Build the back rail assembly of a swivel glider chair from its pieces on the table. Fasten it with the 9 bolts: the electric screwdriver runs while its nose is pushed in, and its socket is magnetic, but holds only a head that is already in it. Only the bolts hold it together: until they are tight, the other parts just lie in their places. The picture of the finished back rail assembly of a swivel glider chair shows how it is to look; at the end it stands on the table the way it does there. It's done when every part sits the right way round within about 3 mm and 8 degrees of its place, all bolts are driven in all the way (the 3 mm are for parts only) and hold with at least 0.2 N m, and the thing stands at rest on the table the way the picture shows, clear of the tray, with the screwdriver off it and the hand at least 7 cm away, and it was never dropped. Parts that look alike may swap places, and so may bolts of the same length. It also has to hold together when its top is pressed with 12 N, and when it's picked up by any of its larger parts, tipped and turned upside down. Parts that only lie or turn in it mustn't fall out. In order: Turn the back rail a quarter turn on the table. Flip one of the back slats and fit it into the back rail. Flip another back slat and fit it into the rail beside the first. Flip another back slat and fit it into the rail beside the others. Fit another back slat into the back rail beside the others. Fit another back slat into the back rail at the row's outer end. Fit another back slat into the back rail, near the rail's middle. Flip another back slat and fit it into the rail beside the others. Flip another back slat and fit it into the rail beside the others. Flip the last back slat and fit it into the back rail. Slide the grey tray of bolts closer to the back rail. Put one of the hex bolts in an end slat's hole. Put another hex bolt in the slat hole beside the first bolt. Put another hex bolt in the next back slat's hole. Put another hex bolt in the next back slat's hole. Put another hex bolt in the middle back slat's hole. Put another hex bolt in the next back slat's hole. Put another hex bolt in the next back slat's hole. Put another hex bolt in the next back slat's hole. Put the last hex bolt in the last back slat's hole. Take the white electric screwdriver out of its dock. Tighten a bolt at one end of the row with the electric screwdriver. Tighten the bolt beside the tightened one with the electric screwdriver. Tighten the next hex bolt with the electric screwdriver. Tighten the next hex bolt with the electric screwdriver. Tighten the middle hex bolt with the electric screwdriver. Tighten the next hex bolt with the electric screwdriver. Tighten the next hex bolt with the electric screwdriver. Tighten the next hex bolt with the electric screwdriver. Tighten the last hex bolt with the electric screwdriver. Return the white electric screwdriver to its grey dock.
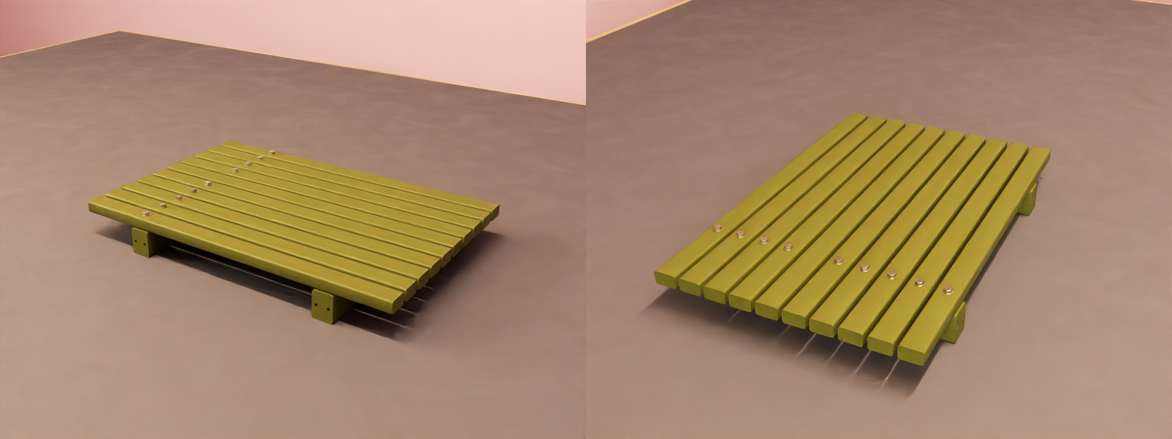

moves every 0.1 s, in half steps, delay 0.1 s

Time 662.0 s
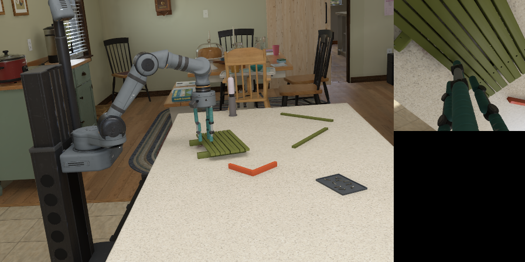C516 R501644725500600492598501518040e445561713

R530464509502524490500
R540472513505534487500
R553486517506542484500
R561496520509548481500
R564500523510550478500
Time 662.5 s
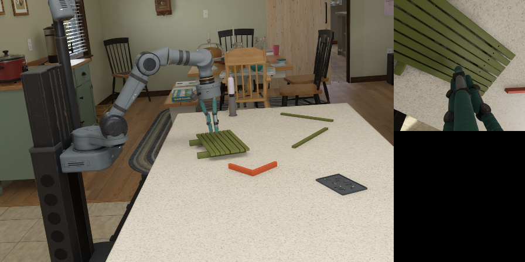C516 R513638729511599496598488484008e448562715

R561498522513548479500
R555500522514544481500
R546500517513538484500
R533500512510526487500
R520498507506516493500
